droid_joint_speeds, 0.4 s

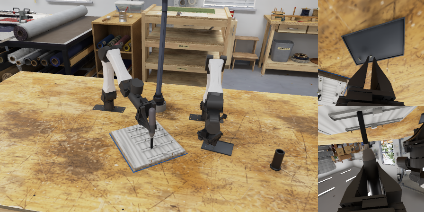R joints 44 7 125 -25 90 0, 416 42 135, 69 67 -29, -70 72 0, 31. L joints -1 13 111 57 90 -40, 340 335 32, 0 0 -100, 63 78 0, 13. Camera 1373 222 798, -86 -14 -49, -17 99 2

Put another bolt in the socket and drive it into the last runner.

[0.00, 0.00, -0.04, 0.06, 0.00, 0.00, 0.65, 0.00, 0.00, 0.00, 0.00, 0.00, 0.00, 0.83]
